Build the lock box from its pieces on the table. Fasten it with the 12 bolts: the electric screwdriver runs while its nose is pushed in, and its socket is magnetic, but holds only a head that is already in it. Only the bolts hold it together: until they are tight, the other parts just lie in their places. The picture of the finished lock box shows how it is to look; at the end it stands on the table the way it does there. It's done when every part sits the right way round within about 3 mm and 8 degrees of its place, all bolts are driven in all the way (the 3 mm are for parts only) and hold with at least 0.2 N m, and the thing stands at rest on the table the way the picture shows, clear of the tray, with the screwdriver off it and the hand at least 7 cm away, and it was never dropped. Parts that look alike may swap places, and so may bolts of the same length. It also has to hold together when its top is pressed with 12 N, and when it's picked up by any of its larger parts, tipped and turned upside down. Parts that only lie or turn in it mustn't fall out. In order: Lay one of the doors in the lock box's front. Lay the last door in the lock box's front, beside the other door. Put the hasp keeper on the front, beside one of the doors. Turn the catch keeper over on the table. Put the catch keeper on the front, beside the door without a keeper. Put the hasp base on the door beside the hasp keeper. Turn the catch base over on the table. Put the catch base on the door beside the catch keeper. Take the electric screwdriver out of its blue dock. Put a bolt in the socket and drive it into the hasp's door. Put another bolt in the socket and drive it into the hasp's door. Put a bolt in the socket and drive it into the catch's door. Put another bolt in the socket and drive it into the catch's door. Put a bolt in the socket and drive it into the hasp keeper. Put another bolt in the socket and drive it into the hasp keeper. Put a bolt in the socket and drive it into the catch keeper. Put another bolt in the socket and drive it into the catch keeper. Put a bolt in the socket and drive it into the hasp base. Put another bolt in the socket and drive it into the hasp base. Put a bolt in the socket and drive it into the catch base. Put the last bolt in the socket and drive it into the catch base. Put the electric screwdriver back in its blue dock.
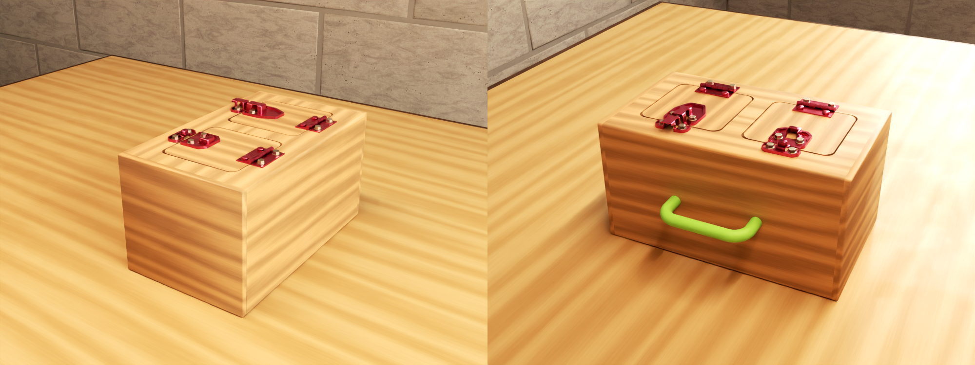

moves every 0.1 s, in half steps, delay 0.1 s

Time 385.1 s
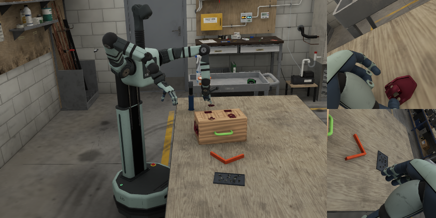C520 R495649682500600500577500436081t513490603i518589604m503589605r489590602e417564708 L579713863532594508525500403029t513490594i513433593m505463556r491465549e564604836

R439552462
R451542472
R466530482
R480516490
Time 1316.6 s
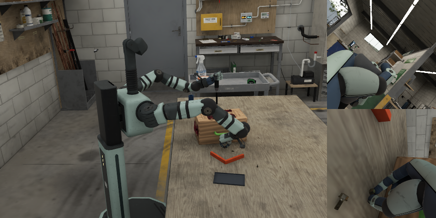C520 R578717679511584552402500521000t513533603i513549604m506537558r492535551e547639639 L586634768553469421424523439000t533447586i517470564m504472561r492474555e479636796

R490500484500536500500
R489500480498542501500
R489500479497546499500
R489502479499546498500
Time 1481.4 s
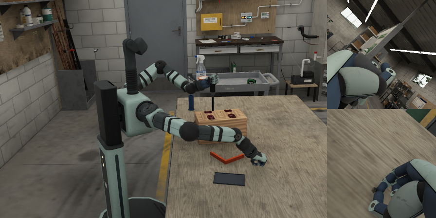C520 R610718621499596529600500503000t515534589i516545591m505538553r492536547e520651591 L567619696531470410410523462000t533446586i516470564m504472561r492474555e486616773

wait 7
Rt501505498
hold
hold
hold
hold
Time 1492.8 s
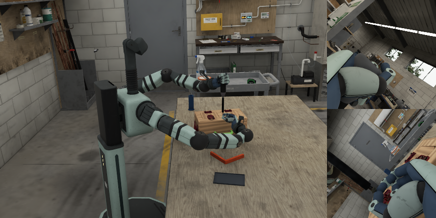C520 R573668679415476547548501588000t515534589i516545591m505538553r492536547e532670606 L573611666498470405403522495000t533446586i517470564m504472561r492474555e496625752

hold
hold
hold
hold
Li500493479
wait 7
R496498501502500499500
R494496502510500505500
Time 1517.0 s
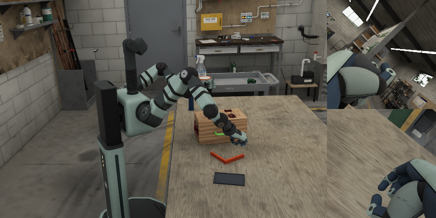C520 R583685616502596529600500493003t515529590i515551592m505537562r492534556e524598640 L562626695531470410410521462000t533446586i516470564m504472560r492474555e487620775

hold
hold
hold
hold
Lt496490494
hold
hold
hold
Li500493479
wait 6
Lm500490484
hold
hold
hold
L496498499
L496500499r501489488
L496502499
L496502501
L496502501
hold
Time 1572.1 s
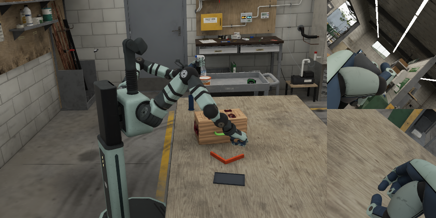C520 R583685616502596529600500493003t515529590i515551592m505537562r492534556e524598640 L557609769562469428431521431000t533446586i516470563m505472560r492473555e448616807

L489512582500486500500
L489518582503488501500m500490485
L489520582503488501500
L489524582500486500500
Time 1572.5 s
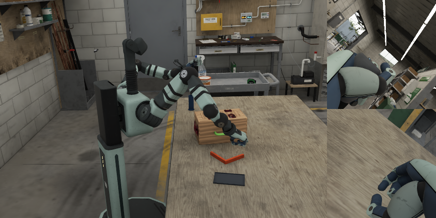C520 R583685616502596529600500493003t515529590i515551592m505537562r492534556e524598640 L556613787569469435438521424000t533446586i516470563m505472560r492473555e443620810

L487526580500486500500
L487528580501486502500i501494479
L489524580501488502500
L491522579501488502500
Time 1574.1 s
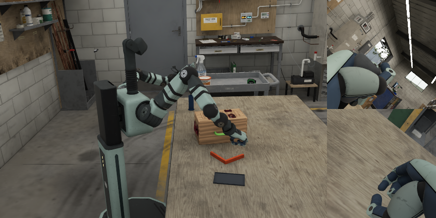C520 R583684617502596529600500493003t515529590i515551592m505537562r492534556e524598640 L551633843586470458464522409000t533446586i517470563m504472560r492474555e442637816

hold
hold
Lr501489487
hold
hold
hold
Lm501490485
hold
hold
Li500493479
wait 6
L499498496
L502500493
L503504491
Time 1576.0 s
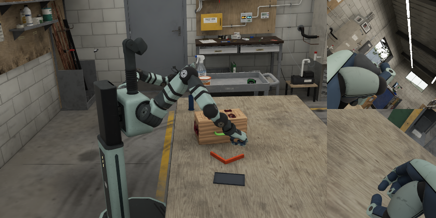C520 R583684617502596529600500493003t515529590i515551592m505537562r492534556e524598640 L551634843586470459464522409000t533446586i516470563m505472560r492473555e442637816

L501506491
L499510492
L500510494
L500506494m500490485
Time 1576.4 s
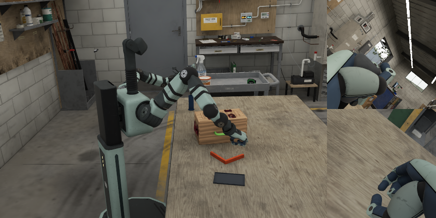C520 R583684617502596529600500493003t515529590i515551592m505537562r492534556e524598640 L552636842586470459464522409000t533446586i516470563m505472560r492473555e444638816

L499502496
hold
hold
L497498499
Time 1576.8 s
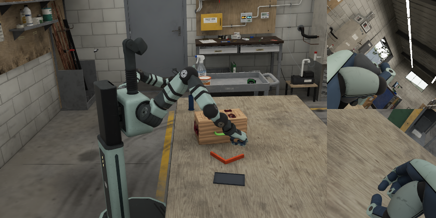C520 R583684617502596529600500493003t515529590i515551592m505537562r492534556e524598640 L552637841586470459464522409000t533446586i516470563m504472560r492473555e444638816

hold
Li501494479
hold
L497502497
L497506497
L497510499
L497508499
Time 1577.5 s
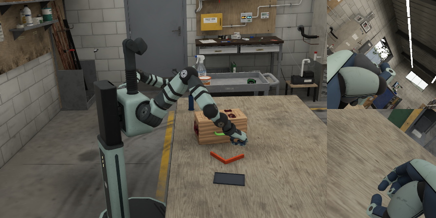C520 R583684617502596529600500493003t515529590i515551592m505537562r492534556e524598640 L552639841586470459464521409000t533446586i517470563m504472560r492473555e444639816

L499508498
L499508498
L499508498
L499506496
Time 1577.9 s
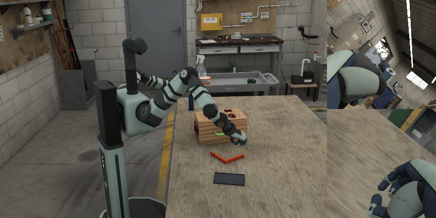C520 R583684617502596529600500493003t515529590i515551592m505537562r492534556e524598640 L552641841586470459464522409000t533446586i517470563m504472560r492473555e445640816

Lr500490487
L497500497
L497498499
hold
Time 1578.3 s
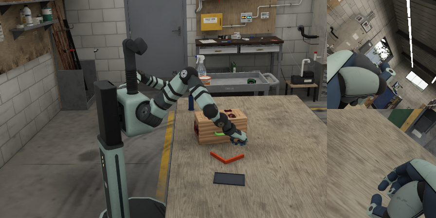C520 R583684617502596529600500493003t515529590i515551592m505537562r492534556e524598640 L552642841586470459464522409000t533446586i517470563m504472560r492473555e445640816

hold
hold
L497502497
L497508499
L497518499
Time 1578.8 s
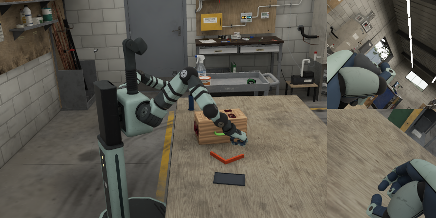C520 R583684617502596529600500493003t515529590i515551592m505537562r492534556e524598640 L552642841586470458464522409000t533446586i517470563m504472560r492473555e445641816

L497526499
L497536499
L499544496
L499546496
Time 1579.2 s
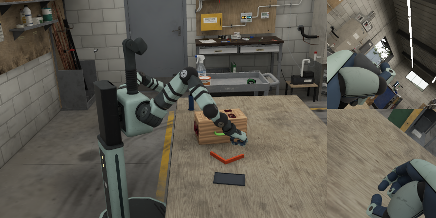C520 R583684617502596529600500493003t515529590i515551592m505537562r492534556e524598640 L552648841586470459464522409000t533446586i517470563m504472560r492473555e447644816

L499540498
L499528498i500493479
L497516499
L497506499
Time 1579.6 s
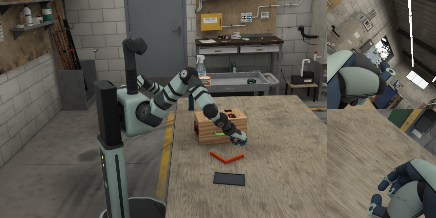C520 R583684617502596529600500493003t515529590i515551592m505537562r492534556e524598640 L552658841586470458464522409000t533446586i517470563m504472560r492473555e451650816

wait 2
Lr501490487
L497498499
Lt495490495
L497500499
L497504497
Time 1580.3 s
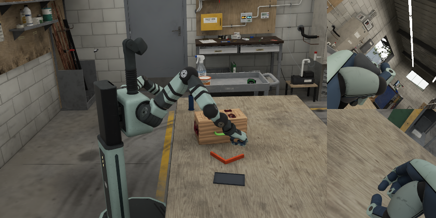C520 R583684617502596529600500493003t515529590i515551592m505537562r492534556e524598640 L552659841586470458464522409000t533446586i516470563m504472560r492473555e451651816

L497508497
L497510499m501490485
L499508498
L499508496
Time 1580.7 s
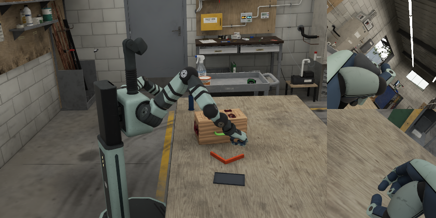C520 R583684617502596529600500493003t515529590i515551592m505537562r492534556e524598640 L552661841586470459464522409000t532447587i516470563m505472560r492473555e452652816

L499508496i501494479
L497510499
L497510499t496489493
L497510499
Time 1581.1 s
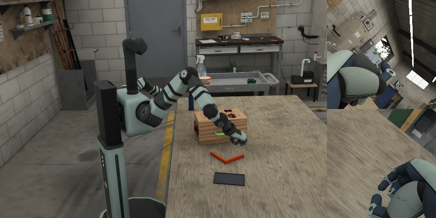C520 R583684617502596529600500493003t515529590i515551592m505537562r492534556e524598640 L552664841586470458464522409000t532447587i517470563m505472560r492473555e453654815

L497508499
L497508497
L497506497
hold
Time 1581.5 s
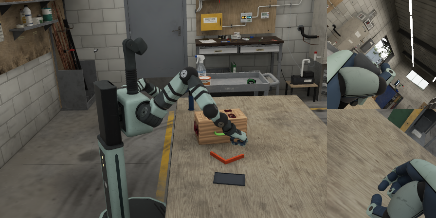C520 R583684617502596529600500493003t515529590i515551592m505537562r492534556e524598640 L552666841586470458464522409000t532447586i517470563m505472560r492473555e453656815

L497496499
hold
hold
L497496499
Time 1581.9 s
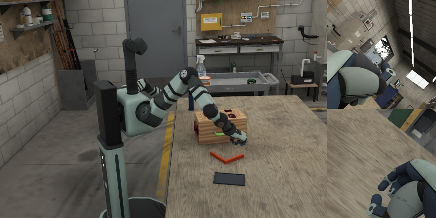C520 R583685617502596529600500493003t515529590i515551592m505537562r492534556e524598640 L552666841586470458464522409000t532447586i517470563m505472560r492473555e453656815

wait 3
L497498499500500500500t498499500i501496494m500498497r500499498
Lt496508508i500500509m500498503r500499500
Lt492528518i501486533m499488526r499497517
Lt486548517i502458541m499464540r498474541
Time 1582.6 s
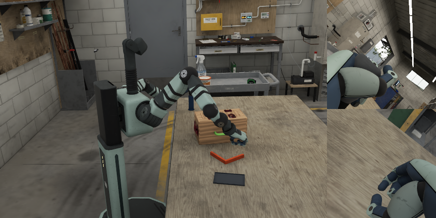C520 R583684617502596529600500493003t515529590i515551592m505537562r492534556e524598640 L552666841586470458464522409000t532453592i517470570m505471564r492474558e453656815

Lt483550509i503447530m496448537r498445544
Lt489532501i500459508r497445529
Lt492522496i499480498m502470504r499460506
Lt494514495i498492498m502485499
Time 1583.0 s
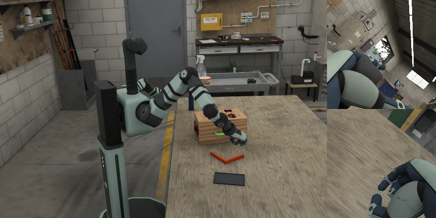C520 R583684617502596529600500493003t515529590i515551592m505537562r492534556e524598640 L552666841586470458464522409075t516505605i518417606m502419606r489418604e453656815

Lt496508497i499496499r501492498
Lt499501499i500496499
L496498499t501498501m500499500
L489500504t501498501r500499500
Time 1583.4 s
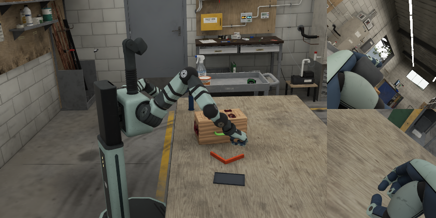C520 R583684617502596529600500493003t515529590i515551592m505537562r492534556e524598640 L552666841586470458464522409081t512512602i518411604m504411605r490411602e453656815

L476504510
L463510515
L452514520
L441518526
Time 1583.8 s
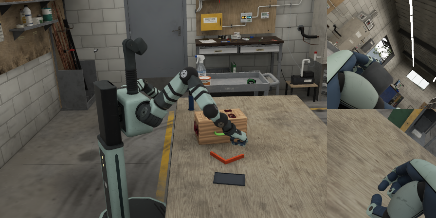C520 R583684617502596529600500493003t515529590i515551592m505537562r492534556e524598640 L545668844586470458464522409081t513511603i518411604m504410605r490410602e449657816

L440522529
L445520525
L456512519
L468508511
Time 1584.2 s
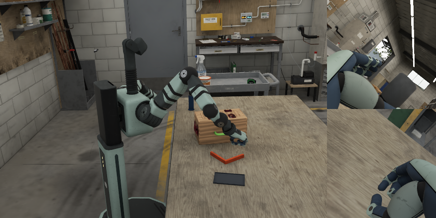C520 R583684617502596529600500493003t515529590i515551592m505537562r492534556e524598640 L535672850586470458464522409081t513511603i518411604m504410605r490410602e444659817

L481502506
hold
L497498499
hold
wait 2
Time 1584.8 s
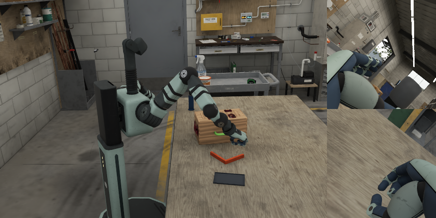C520 R583684617502596529600500493003t515529590i515551592m505537562r492534556e524598640 L532673851586470458464522409081t513511603i518411604m504410605r490410602e442660818

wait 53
Rt500496500i500503500
Rt499492502i499507500
Rt499490501i499509500
Rt499490501i499511500
Rt499489500i499511500
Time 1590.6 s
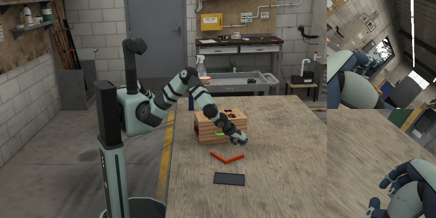C520 R583684617502596529600500493015t514520591i514558592m505537562r492534556e524598640 L532673851586470458464522409081t513511603i518411604m504410605r490410602e442660818

Rt499489501i499511502
Rt499488505i499511506
Rt499488509i499511509
Rt500489511i500511511
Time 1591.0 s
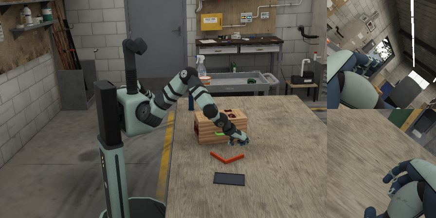C520 R583684617502596529600500493035t513507595i513573596m505537562r492534556e524598640 L532673851586470458464522409081t513511603i518411604m504410605r490410602e442660818

Rt500490508i500510507
Rt501491503i500507503
Rt500493500i500506499
Rt500495499i500504499
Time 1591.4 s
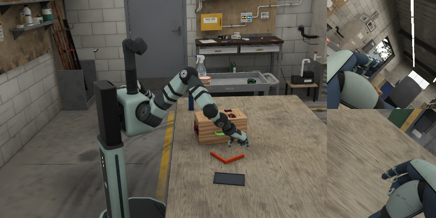C520 R583684617502596529600500493053t513495604i513585605m505537562r492534556e524598640 L532673851586470458464522409081t513511603i518411604m504410605r490410602e442660818

Rt499496499
Rt500498500
hold
hold
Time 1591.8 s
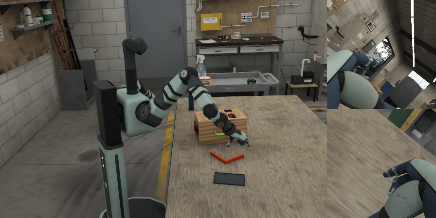C520 R583684617502596529600500493061t513489603i512589604m505537562r492534556e524598640 L532673851586470458464522409081t513511603i518411604m504410605r490410602e442660818

hold
hold
hold
hold
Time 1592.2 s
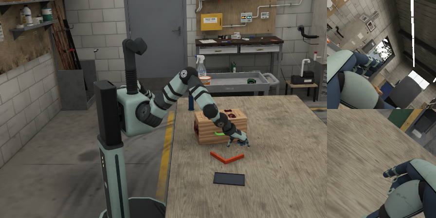C520 R583684617502596529600500493061t513490603i512589604m505537562r492534556e524598640 L532673851586470458464522409081t513511603i518411604m504410605r490410602e442660818

hold
hold
hold
hold
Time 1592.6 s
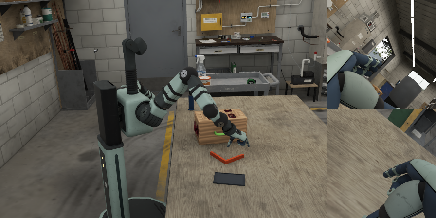C520 R583684617502596529600500493061t513490603i512589604m505537562r492534556e524598640 L532673851586470458464522409081t513511603i518411604m504410605r490410602e442660818

done
